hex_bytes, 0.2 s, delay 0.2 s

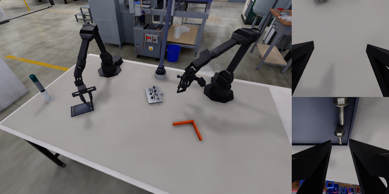R -401 700 642, 23 87 -44, 89 0 46, 22. L 211 625 698, -30 95 10, 34 1 94, 66. Camera 738, -1 71 71, 100 2 0

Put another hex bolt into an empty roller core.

8167FC833800800800A73800800800800800800000
